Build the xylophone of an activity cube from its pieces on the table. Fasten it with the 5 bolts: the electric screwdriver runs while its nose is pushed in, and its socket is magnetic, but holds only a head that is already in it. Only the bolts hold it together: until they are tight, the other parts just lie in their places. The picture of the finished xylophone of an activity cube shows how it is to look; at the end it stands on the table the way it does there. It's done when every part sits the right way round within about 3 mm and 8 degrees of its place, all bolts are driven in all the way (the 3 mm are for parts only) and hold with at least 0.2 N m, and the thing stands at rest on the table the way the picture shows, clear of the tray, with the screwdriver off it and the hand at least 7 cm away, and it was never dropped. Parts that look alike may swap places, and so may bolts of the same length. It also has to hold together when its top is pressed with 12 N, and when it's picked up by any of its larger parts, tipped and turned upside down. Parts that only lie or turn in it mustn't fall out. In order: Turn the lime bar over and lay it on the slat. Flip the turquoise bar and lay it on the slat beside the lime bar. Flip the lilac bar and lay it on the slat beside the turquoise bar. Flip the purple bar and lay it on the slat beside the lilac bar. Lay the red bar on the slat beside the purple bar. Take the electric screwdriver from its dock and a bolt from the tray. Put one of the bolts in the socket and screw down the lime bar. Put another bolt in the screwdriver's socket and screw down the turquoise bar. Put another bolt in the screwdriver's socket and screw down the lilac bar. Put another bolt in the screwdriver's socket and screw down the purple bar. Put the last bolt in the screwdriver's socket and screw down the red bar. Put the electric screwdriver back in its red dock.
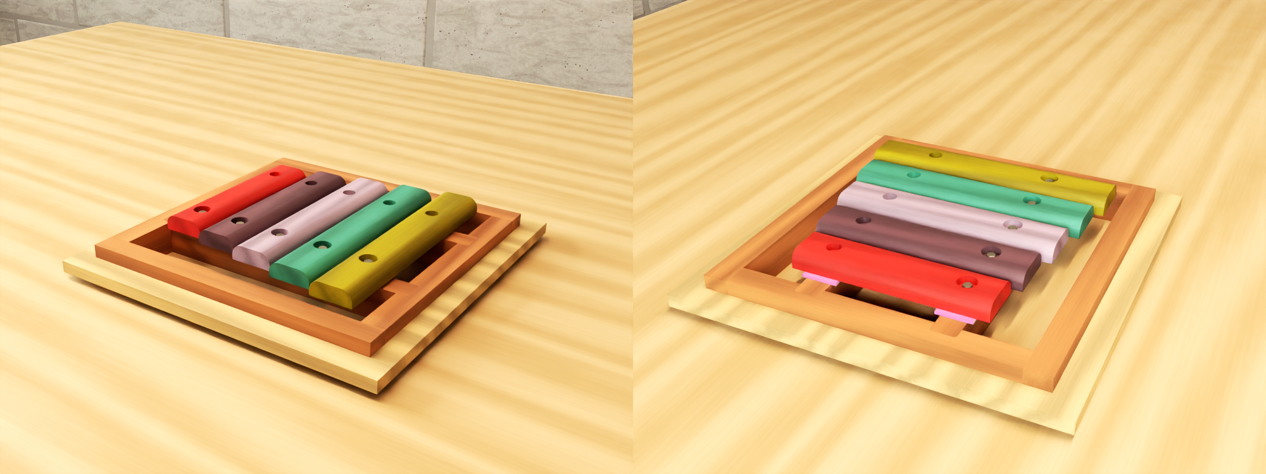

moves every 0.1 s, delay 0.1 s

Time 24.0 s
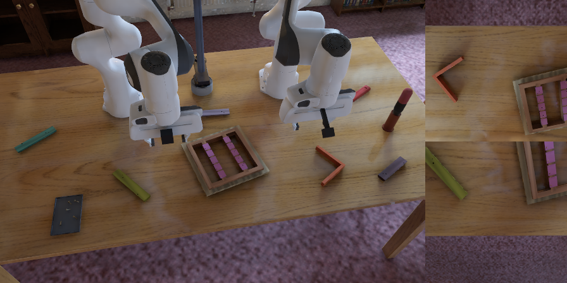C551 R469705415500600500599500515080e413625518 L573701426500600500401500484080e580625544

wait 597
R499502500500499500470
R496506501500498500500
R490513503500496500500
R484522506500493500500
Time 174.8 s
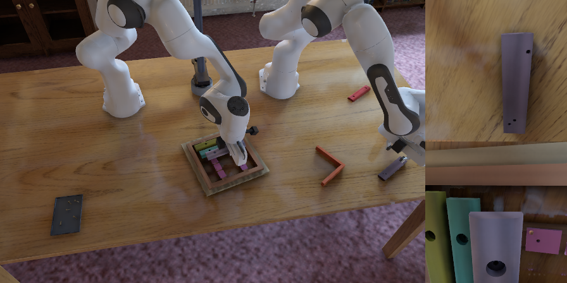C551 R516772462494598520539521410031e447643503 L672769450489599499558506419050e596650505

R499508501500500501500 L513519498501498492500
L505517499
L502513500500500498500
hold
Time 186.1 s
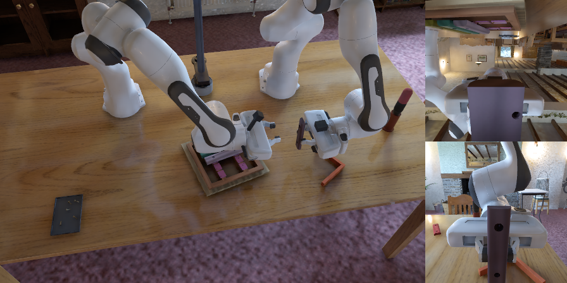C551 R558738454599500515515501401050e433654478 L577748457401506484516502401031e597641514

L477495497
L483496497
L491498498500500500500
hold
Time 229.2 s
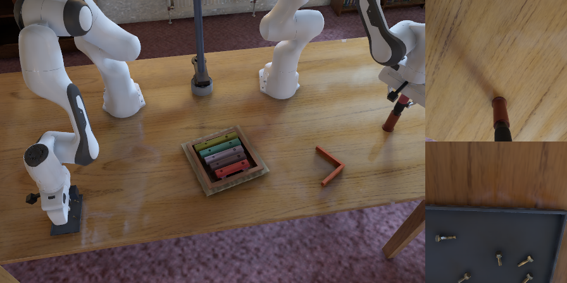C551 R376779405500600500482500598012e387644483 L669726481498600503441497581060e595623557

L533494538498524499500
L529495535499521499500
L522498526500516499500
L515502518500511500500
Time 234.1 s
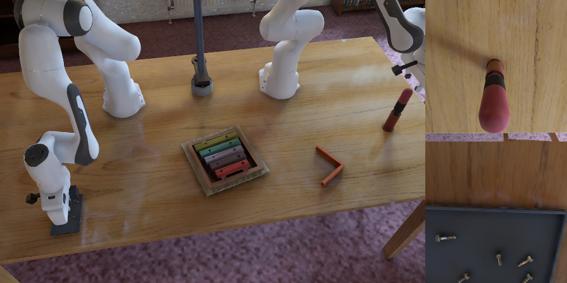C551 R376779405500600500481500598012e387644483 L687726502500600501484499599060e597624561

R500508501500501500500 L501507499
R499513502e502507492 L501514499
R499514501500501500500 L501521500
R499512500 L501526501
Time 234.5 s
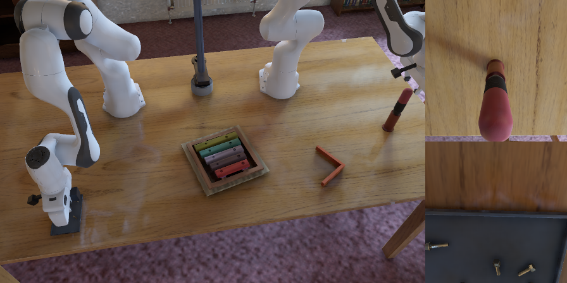C551 R376782406500600500482500598012e388645481 L687730502500600501484499599060e598624558

R500509501 L500528500
R501506500 L500526500
R500503500 L501519500
R500503501 L500512500
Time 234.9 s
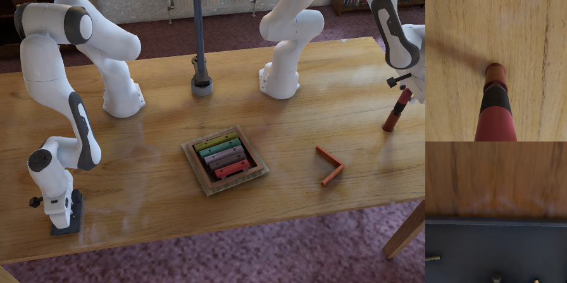C551 R376786406500600500483500599012e388647479 L688741502499600501484499599060e600626548

hold
R500501500
hold
hold
hold
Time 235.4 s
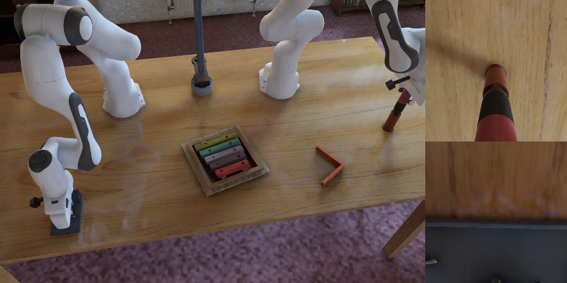C551 R375786406500600500483500599012e387648478 L688743502500600501484499599060e600627545

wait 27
R500500500500500500488 L500500500500500500460
L500500500500500500460
L500500500500500500460
L500500500500500500460
L500500500500500500490
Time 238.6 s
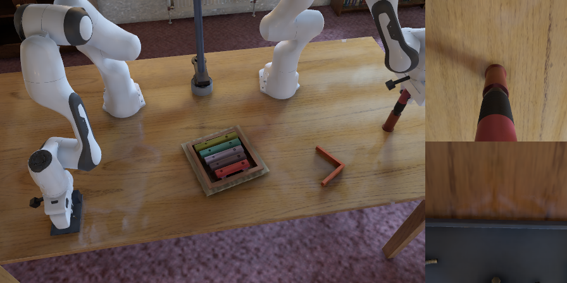C551 R375786406500600500483500599002e387648478 L688743502500600501484499599035e600627545

L500500500500500500490
L500500500500500500490
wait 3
R500498500 L500499500
R500492500 L500496500
R501485500500501500500 L500489500
R502477501500502499500 L499476500
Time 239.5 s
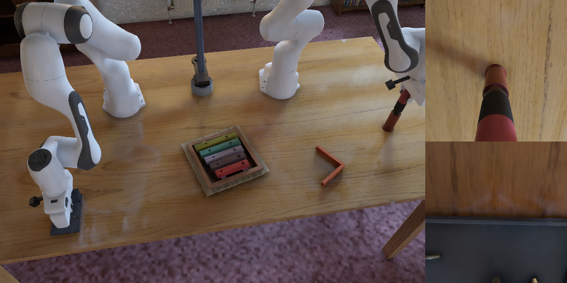C551 R375784406500600500483500599002e388647479 L687743502500600501484499599035e600626545

R506476503500505498500 L499465500
R511480505501511495500 L500459499
R518488509503518492500 L501457499
R524490511505525489500 L500458499
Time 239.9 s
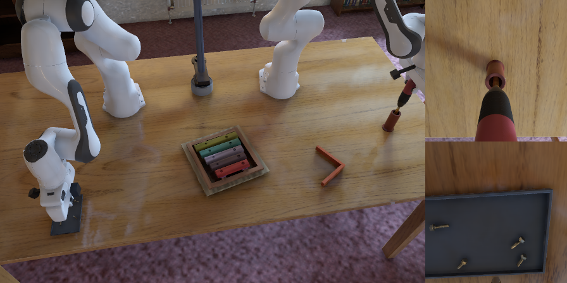C551 R379775408505600500495500600002e389641485 L687728501500600501484499599035e598624557

R529491513507529487500 L496463497
R530491513508530487500 L487472492
R531490513510531487500 L477480486
R532490513512530487500 L466486480
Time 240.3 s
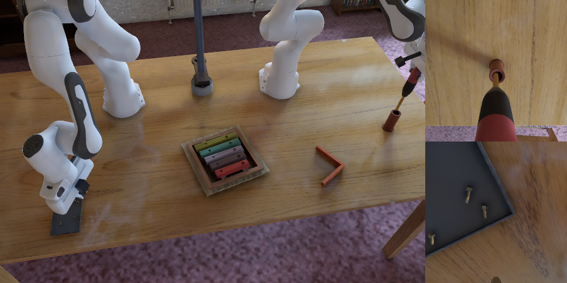C551 R391772413524597504537487592002e390638490 L684715499500600501484499599035e596623568

R531490513513530487500 L458489475
R531492514515529487500 L453491474e495502520
R531492514516529487500 L451492474
R531493515518528488500 L450493475
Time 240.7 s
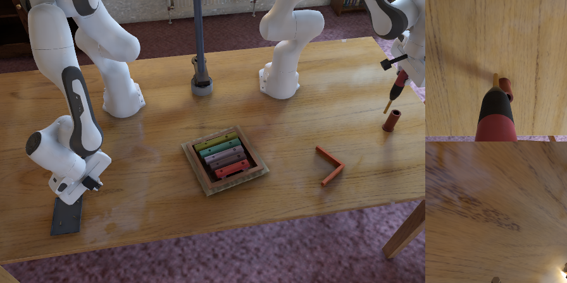C551 R404768419544589507568461563002e392635493 L666711490500600501484499599035e593624576

R531493515519527488500 L449495475
R532493515520525488500 L449495476
R532494515522524489500 L448494477
R532494515524524489500 L449493478
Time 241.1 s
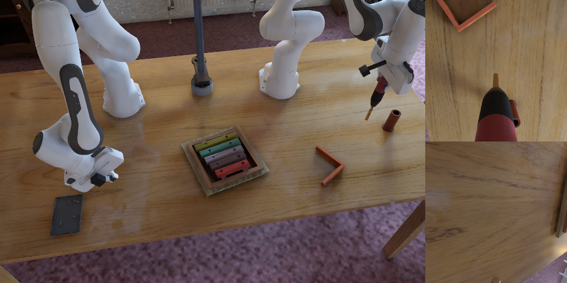C551 R418765425562578510576437518002e393634495 L644709479500600501484499599035e590624581

R532494515525523489500 L449494478
R532495514525521489500 L449494479
R533496513526520489500 L449494480
R533496514528519489500 L449494481
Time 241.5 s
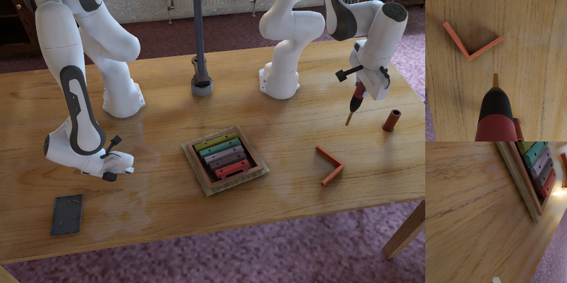C551 R432762431577562512563429469002e394634495 L623707471500600501484499599035e589624581

R532496515529517490500 L449495482
R532497515530515490500 L448495483
R532498515530514490500 L447495483
R532499515531513490500 L447494483
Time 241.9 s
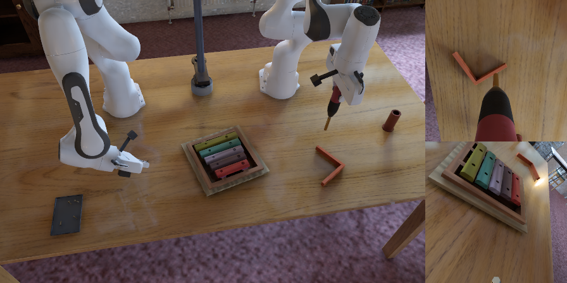C551 R446761437589544514540445427002e395635492 L601705463501600501484499599035e588624579

R532499514531512490500 L447495483
R530499514531510491500 L447497484
R527499513528507491500 L446498486
R521500511523505493500 L446498488
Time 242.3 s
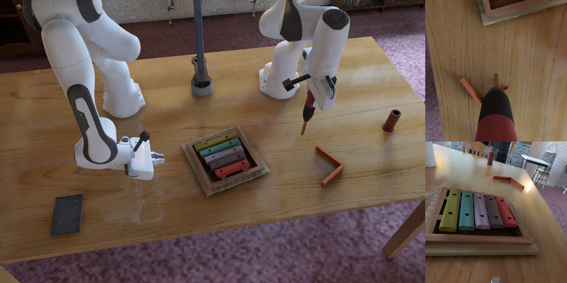C551 R460760443596523515519485403002e394640485 L575703456501600501484499599035e585622572

R515500508516503495500 L445498488
R508500504509501497500 L445498489
R504500502504500498500 L445499490
L445499490
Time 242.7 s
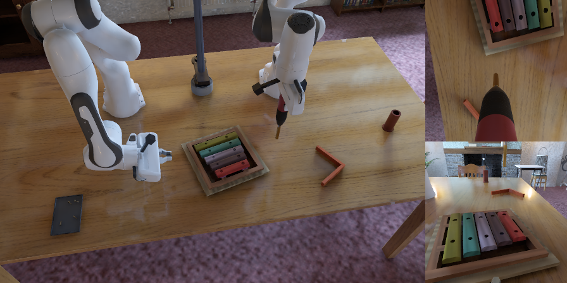C551 R464760445598515515516500401002e394643482 L555703452501600501484499599035e582622566

L445499491
L445499492
L446500492
L445501493
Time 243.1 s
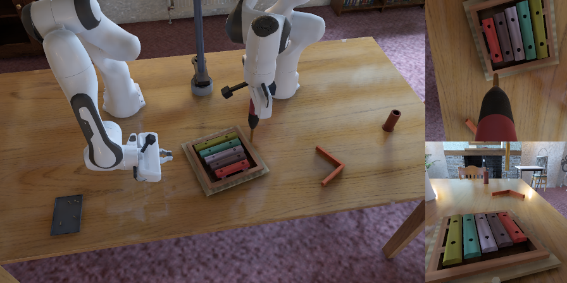C551 R465760446598515515516500401002e394643482 L532703448501600501484499599035e577622557

L445501494
L444500496
L445500496
L445500496
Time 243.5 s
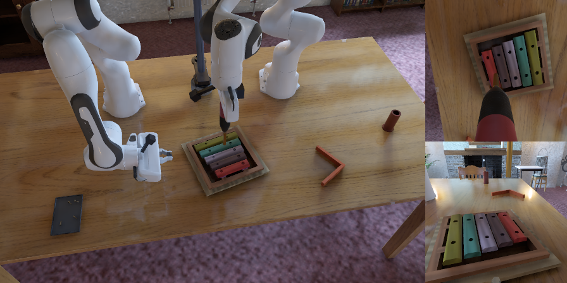C551 R464760446598515515516500401002e394643482 L508704446501600501484499599035e571624547

L446500497
L445501499
L445501500
L449502501
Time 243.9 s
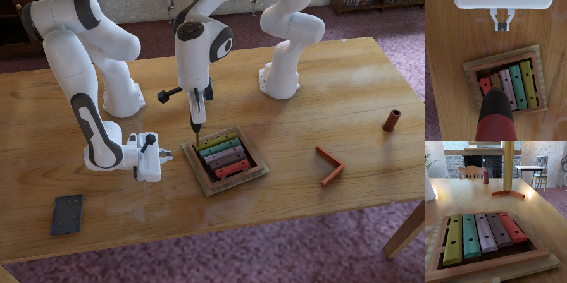C551 R464760446598515515516500401002e394643482 L485704445501600501484499599035e562629536

L457502501
L467504500
L476506499
L484508499
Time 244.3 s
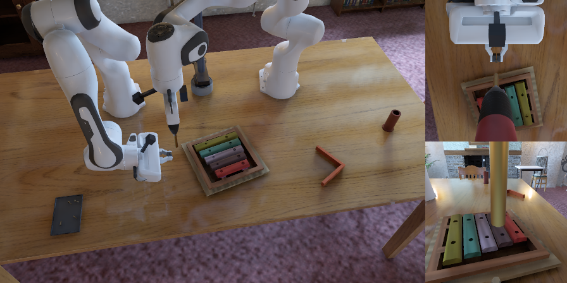C551 R464760446598515515516500401002e394643482 L468706446501600501484500599035e554635529

L490507499
L495504499
hold
hold
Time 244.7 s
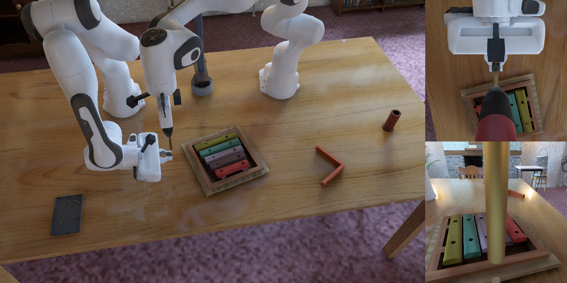C551 R464760446598515515516500401002e394643482 L464709445501600500484500599035e551638526

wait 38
L500500500
L500505500
L500510499
L500511499
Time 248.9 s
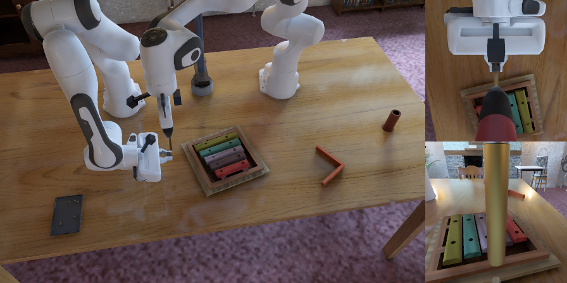C551 R464760446598515515516500401002e394643482 L464710445501600500484500599035e551638526

L499507500
L499505501
L499505501
L500505500
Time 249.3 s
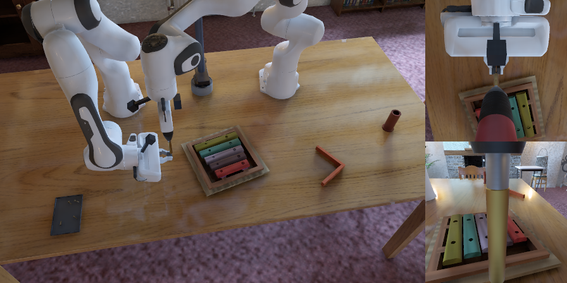C551 R464760446598515515516500401002e394643482 L464714445501600500484500599035e551638525

L500505500
L501505500
L500505500
hold
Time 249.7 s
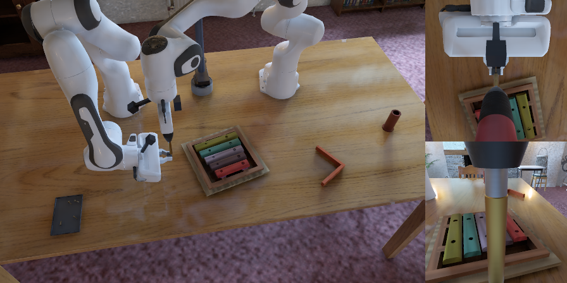C551 R464761446598515515516500401002e394643482 L464715445501600500484500599035e551639525

R500498500500500500500
L500501500
L500499501
L500499501
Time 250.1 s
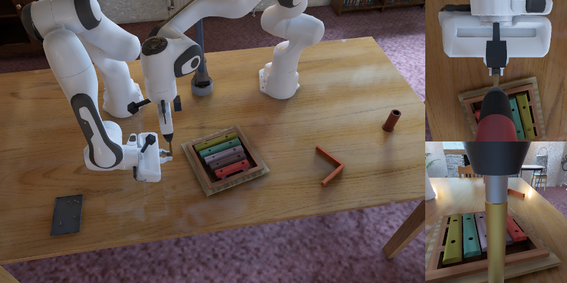C551 R464760446598515515515500401001e394643482 L464715445501600500484500599035e550639525

L500499501
L500499500
hold
L500499500
hold
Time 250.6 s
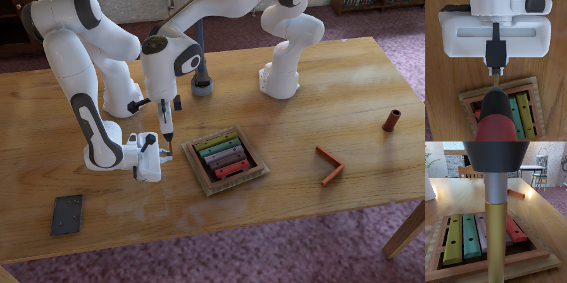C551 R464760446598515515516500401001e394643482 L464715445501600500484500599035e551639525

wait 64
R500500500500500500515
R500500500500500500514
hold
hold
hold
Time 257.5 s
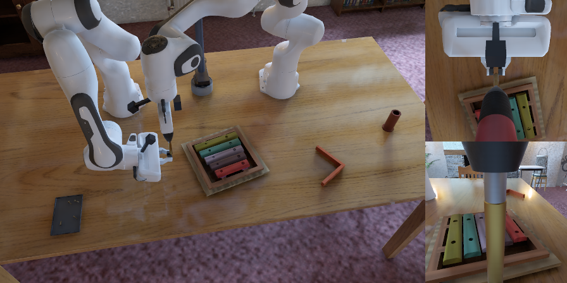C551 R464760446598515515516500401015e394643482 L464715446501600500484500599035e551639525

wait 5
R499500500 L500498500
R495500500 L500494500
R488499498 L502491502
R479497496499500500500 L509492506
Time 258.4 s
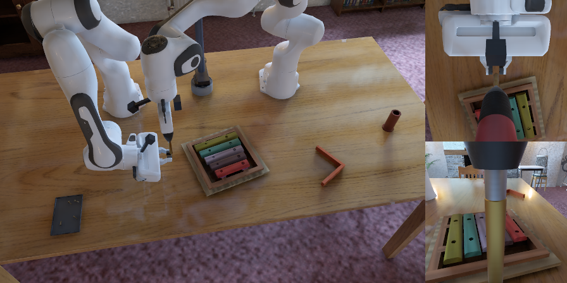C551 R464760446598515515516500401015e394643482 L464714445501600500484500599035e551638525

R473495494497500501500 L518496512
R474496493491499501500 L528498519
R479497493485497502497 L536500525
R481499492478495503507 L540502529
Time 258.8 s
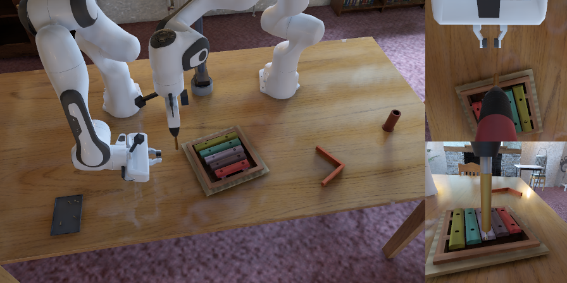C551 R454759443597517515516494401015e391641485 L471712450500600500484500599035e556633531

R482500489472494504500 L541504531
R482500488469492504500 L541506532
R481500488468491505500 L542509530
R479500487468490505500 L542511530
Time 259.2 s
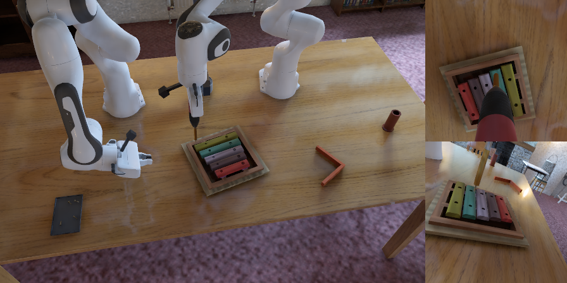C551 R446759439595527515526458413012e391639488 L488715463500600500485500599035e566625547

R479501487469488505500 L542512529
R480501487469487505500 L542513528
R481501487469487505500 L538514526
R480502487470486506500 L529512521
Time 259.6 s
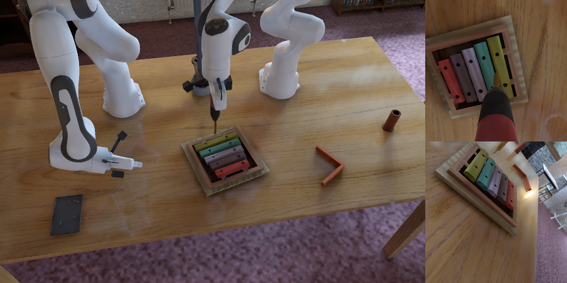C551 R437759434590541514542426447012e391636491 L506720475500600500485500599035e574622562

R479501487471484506500 L520511514
R480501487471483506500 L510512507
R480502487472482505500 L504513503
R481502488473481505500 L500508501
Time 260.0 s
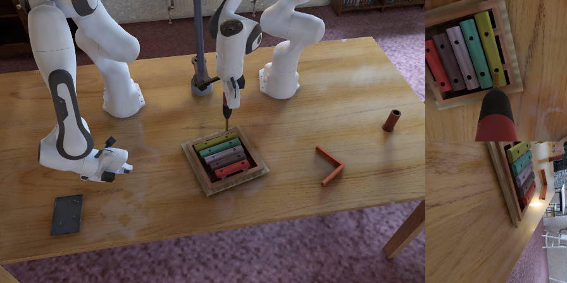C551 R428759428583555513556417495012e391635493 L515726482500600500484500599035e578622569

R480502488473481506500
R480502488474480506500 L499499500
R479503488475479506500
R479504488476477506500
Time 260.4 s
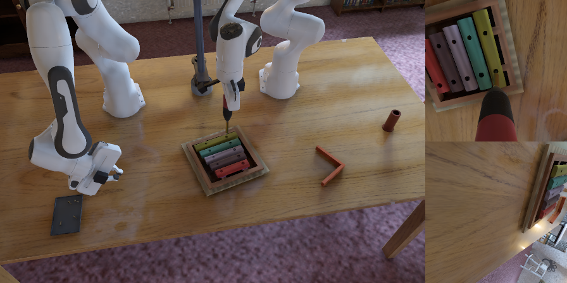C551 R420760423574566512556429543012e391635494 L515728482500600501484500599035e577622568

R480504488476477506500
R480504488477476506500
R480504488478475507500
R480504488479475507500
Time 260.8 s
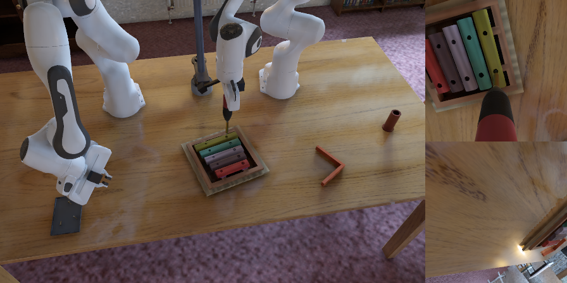C551 R411762418564576510539457581012e390635493 L515728482500600501484500599035e577622567

R480504488480474507500
R480505488481473507500
R480505488482472507500e493504497
R479506488483472507500
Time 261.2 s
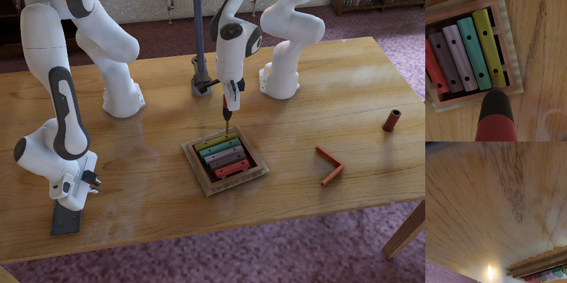C551 R403764413552585509505487599012e388636492 L515728482500600501484500599035e577622567

R479506488483472508500
R480505488484471508500
R479505487486470508500
R479506488488470508500
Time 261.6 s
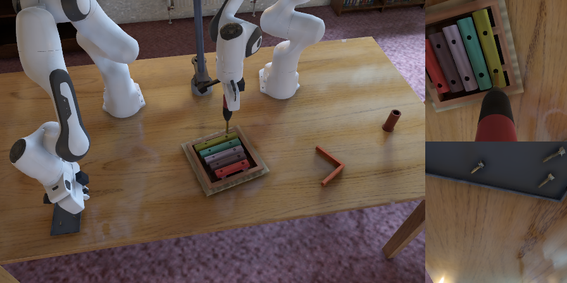C551 R394766408539592506462510592012e386638490 L515728482500600501484500599035e577622567

R480506488488470508500
R480506487489470508500
R480507488490469508500
R480507488491468509500
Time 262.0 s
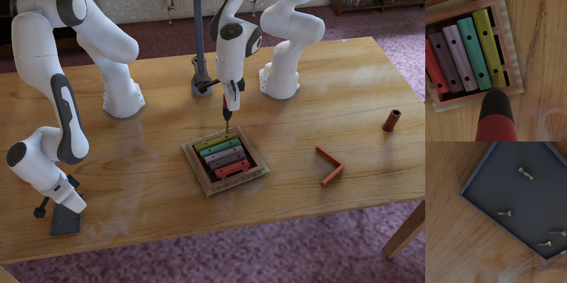C551 R385768403526597504424517563012e383641488 L515728482500600501484500599035e577622568

R480507489492468509500
R481506488494469509500
R480505488495470509500
R484505490496474508500
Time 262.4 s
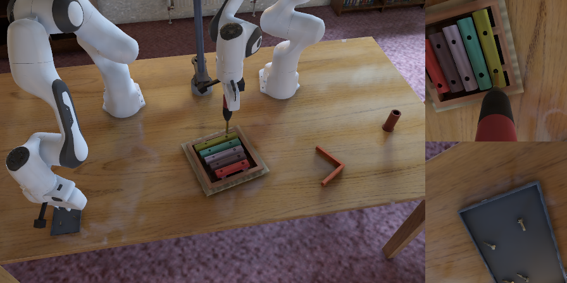C551 R376771398511599502402511518012e381644485 L515728482500600501484500599035e577622567

R487506492498479506500
R492510494499486504500
R495513496499492503500
R498515499
